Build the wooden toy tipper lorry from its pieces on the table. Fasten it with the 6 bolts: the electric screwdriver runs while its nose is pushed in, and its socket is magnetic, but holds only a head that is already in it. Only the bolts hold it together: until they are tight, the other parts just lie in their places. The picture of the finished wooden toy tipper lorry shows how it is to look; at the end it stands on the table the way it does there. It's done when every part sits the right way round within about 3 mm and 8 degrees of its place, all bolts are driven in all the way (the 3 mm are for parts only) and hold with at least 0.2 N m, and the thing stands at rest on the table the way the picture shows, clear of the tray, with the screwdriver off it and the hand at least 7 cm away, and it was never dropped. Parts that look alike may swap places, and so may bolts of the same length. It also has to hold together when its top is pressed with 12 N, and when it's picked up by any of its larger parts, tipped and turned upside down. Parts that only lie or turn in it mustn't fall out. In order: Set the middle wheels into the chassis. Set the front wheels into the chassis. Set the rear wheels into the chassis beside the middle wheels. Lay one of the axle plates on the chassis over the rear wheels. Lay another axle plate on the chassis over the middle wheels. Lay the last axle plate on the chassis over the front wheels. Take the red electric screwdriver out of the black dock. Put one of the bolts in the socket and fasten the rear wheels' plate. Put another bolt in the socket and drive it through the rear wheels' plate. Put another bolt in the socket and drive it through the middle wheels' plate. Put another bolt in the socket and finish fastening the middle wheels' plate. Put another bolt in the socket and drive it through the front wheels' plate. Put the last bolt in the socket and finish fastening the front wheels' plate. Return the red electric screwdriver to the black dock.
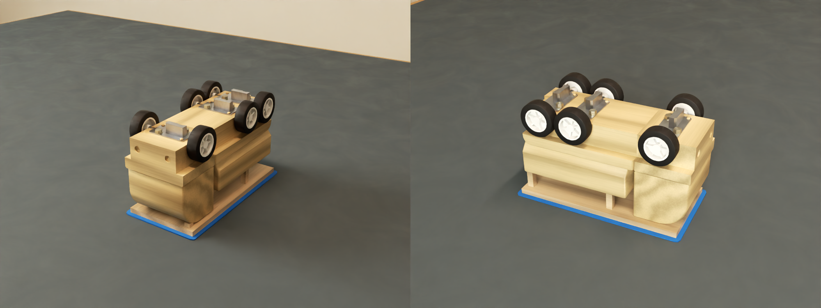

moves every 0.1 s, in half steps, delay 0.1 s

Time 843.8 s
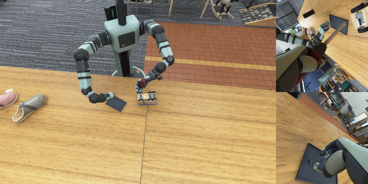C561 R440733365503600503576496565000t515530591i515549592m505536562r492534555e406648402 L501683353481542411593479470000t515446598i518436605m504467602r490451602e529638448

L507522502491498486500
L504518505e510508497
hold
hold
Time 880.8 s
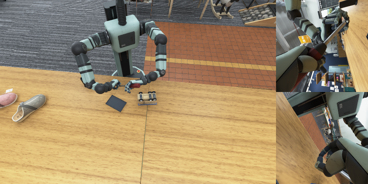C561 R457715384541591506531481593000t515534590i516544591m505536558r492535551e405637406 L480695362452546425583551478000t515446598i518435605m504467602r490451602e537654445

hold
hold
hold
hold
Lt501478484
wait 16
Lt501478485
hold
Lt502477484
Lt502476482
Lt502475482
hold
Lt501478484
hold
Lt502478484
hold
hold
R501498504503504500500
R504496505506508501500
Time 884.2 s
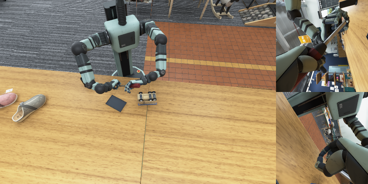C561 R457715384541591506531481593000t515534590i516544591m505536558r492535551e405637406 L480695362452546425583551478000t515446598i518435605m504467602r490451602e537654445

R504496505509512498500
R503496503509514498500
R503496503510514500500
R504494505510514500500
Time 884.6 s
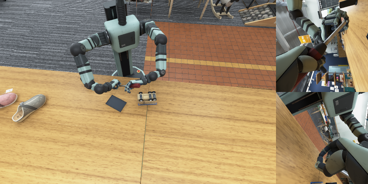C561 R457714384542591508538475589000t515534590i516544591m505536558r492535551e402639406 L480695362452546425583551478000t515446598i518435605m504467602r490451602e537654444

R505496503510514500500
R504494502510514500500
R503494503510514500500
R503494503510512500500
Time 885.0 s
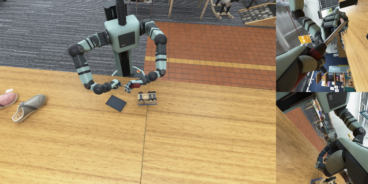C561 R458714384543590510547468582000t515534590i516544591m505536558r492535551e398641406 L480695362452546425583551478000t515446598i518435605m504467602r490451602e537654445

R503494503507508499500
R504496502503504500500 Lt501479485
R505496503
R505496503
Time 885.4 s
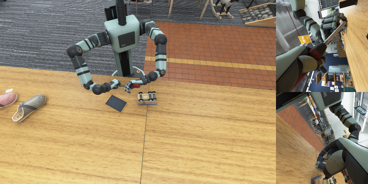C561 R458713384543589512552464577000t515534590i516544591m505536558r492535551e396642406 L480695362452546425583551478000t515446598i518435605m504467602r490451602e537654445

R504494505
hold
hold
R502498506
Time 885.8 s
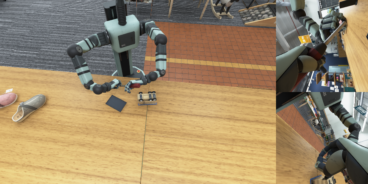C561 R459712384543589512552464577000t515534590i516544591m505536558r492535551e396642406 L480695362452546425583551478000t515446598i518435605m504467602r490451602e537654445

R502498506494494499500
R501498504486482501500
R501498502477474503500
R501498502475472505500
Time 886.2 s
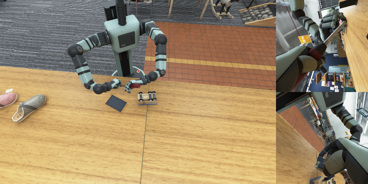C561 R459712385543590510548468582000t515534591i516544591m505536558r492535551e398641406 L480695362452546425583551478000t515446598i518435605m504467602r490451602e537654445

R501496502481478502500
R500498500491490502500
hold
L500498503499500498500
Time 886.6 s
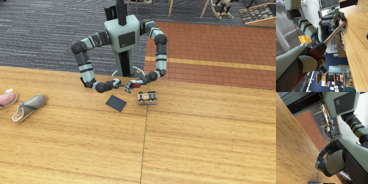C561 R459712384540592505535480591000t514534591i516544591m505536558r492535551e405636407 L480695362452546425583551478000t515446598i518436605m504467602r490451602e537654445

R499498506
R498500507
R495502507t500503498
R492504506
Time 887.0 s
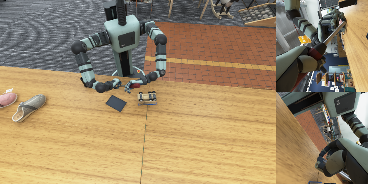C561 R459713384540592505535480591000t514533591i516544591m505536558r492535551e405636407 L480695362452546425583551478000t515446598i518435605m504467602r490451602e537654444

R494506505
R495510504t501501500
R497508503 L501496504
R498504501
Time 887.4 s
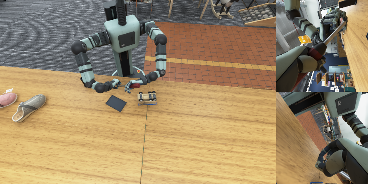C561 R457714384540592505535480591000t514535590i516544591m505536558r492535551e405636407 L480696362452546425583551478000t515446598i518436605m504467602r490451602e537654444

hold
hold
hold
hold
hold
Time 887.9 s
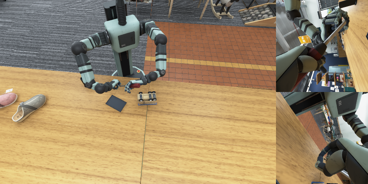C561 R457715384540592505535480591000t515535590i516544591m505536558r492535551e405637407 L480695362452546425583551478000t515446598i518436605m504467602r490451602e537654444

hold
hold
Li501508499
hold
hold
Li500506500
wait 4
Lt501479486
hold
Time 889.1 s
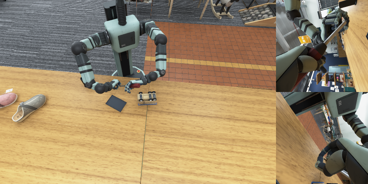C561 R457715384540592505535480591000t515535590i516544591m505536558r492535551e405637407 L480695362452546425583551478000t515446598i518436605m504467602r490451602e537654444

Lt501478485
Lt502476483
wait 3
Lt501478484
hold
hold
Lt501479486
hold
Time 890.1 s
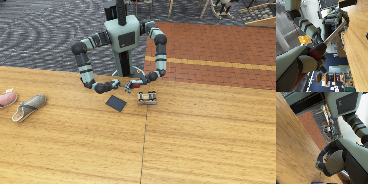C561 R457715384540592505535480591000t515535590i516544591m505536558r492535551e405637407 L480695362452546425583551478000t515446598i518436605m504467602r490451602e537654444

hold
Lt502476483
hold
hold
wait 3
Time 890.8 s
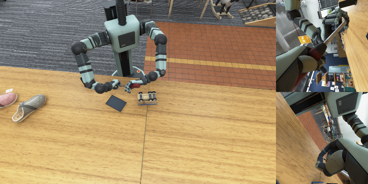C561 R457715384540592505535480591000t515535590i516544591m505536558r492535551e405637407 L480695362452546425583551478000t515447599i518436605m504467602r490451602e537654444

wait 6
Lt502477484
hold
hold
hold
hold
Lt503476483
Li499507500
hold
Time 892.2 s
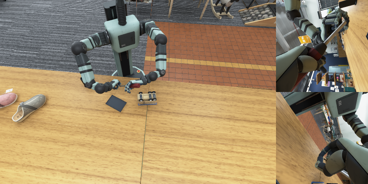C561 R457715384540592505535480591000t515535590i516544591m505536558r492535551e405637407 L480695362452546425583551478000t515447599i518436605m504467602r490451602e537654444

R501498502501506502500 L508488501497500497500
R499496496506518508500t500499500i500502500m500500502r500499502 L522476495493500488500i500508499
R506494488510532512500t500496500i499504500m500501503r500499503 L536464491485500476500
R519490476514542517500t500496500i499505500r500499504 L543458493478500464500
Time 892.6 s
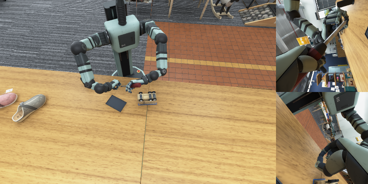C561 R457715383536593504544479587000t515534590i516545591m505536559r492534553e404637407 L483693361455546423586545476000t515447599i517436605m504467602r490451602e537652445

R530488470515548519500m500500502 L542458494472500456500i500506500
R535488467512552518500r500500501 L539462494471500452500
R535488467512554518500t500499500m500500501 L536468497474498452500
R535486467510554518500m500500501 L532474498475498451500
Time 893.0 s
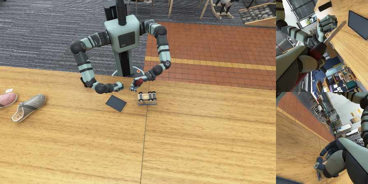C561 R463713376525597503575479563000t515531590i515549591m505537562r492533556e404636407 L492685358470542414595509471000t516447599i517436605m504467602r490451602e534641449

R535488467507554518500 L529484497476498452500
R535488467507554518500 L523496497479498455500
R535488467504554517500 L519510498485498466500e479482509
R535488467502554519500 L508520501493498482500
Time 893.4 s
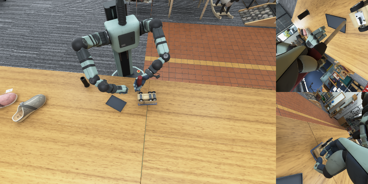C561 R470711368512599502596488527000t515530590i515549591m505537562r492534555e407632409 L498682356484535407592471474000t516447599i517436605m504467602r490451602e526631452

R532488469501550517500 L504518505t502476483
R528490474499544514500 L502510506m501506497
R519494482498532510500
hold
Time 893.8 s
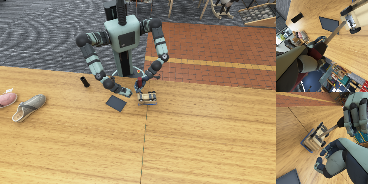C561 R476709361501600500600499492000t515530590i515549591m505537562r492534555e415627412 L499686356487534407591467475000t515447599i517436605m504466602r490451602e525630453

R503496500 Lm501507496
R500498503500500500500
hold
hold
hold
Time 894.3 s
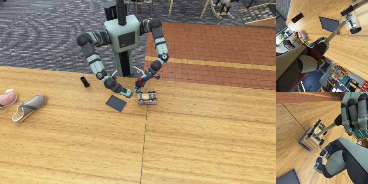C561 R477709360500600500599500489000t515530590i515549591m505537562r492534555e416626412 L499686356487534407591467475000t515447599i517436605m504466602r490451602e525630453

hold
hold
hold
hold
Lt501476483
hold
hold
hold
hold
Lt502476482
hold
hold
Lt501478484i501508499m501508495
Lt501479485
Li500507500
Li500506500
hold
Lm501507496
hold
hold
hold
hold
hold
hold
hold
hold
hold
hold
hold
hold
hold
hold
Lt502478484
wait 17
L500498503
L503504503
L504508505
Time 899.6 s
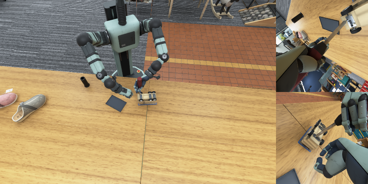C561 R476709360500600500599500489000t515530590i515549591m505537562r492534555e416626412 L499686356486534407591467475000t515446598i518436605m504467602r490451602e525630453

L504506505
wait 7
Lt501479485
hold
L501502504
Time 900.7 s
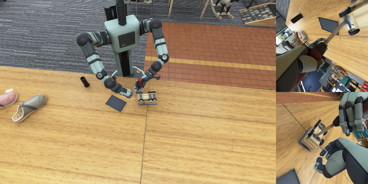C561 R476709360500600500599500489000t515530590i515549591m505537562r492534555e416626412 L500688356486534407591467475000t515446598i518436605m504467602r490451602e525631452

L501506504
L501510504
L501512504
hold
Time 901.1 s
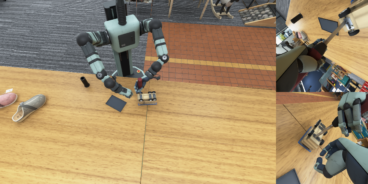C561 R476709361500600500599500489000t515530590i515549591m505537562r492534555e416626412 L500689357486534407591467475000t515446598i518436605m504467602r490451602e525631452

L501506502
hold
hold
L501506504
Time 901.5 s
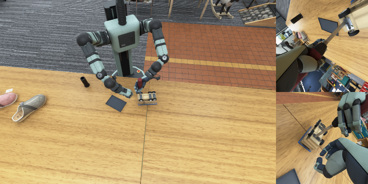C561 R476709360500600500599500489000t515530590i515549591m505537562r492534555e416626412 L500689356486534407591467475000t515446598i518436605m504467602r490451602e525631452

Lm501508495
hold
hold
hold
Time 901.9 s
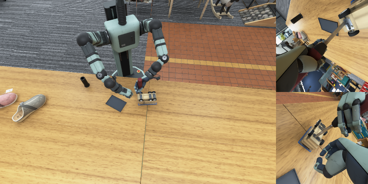C561 R476709360500600500599500489000t515530590i515549591m505537562r492534555e416626412 L500689357486534407591467475000t515446598i518436605m504467601r490451602e525631452

hold
Lm501507496
hold
hold
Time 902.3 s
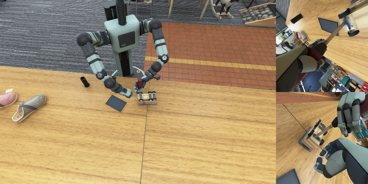C561 R476709360500600500599500489000t515530590i515549591m505537562r492534555e416626412 L500689357486534407591467475000t515446598i518436605m504467601r490451602e525631452

hold
L501506502
hold
L501506504
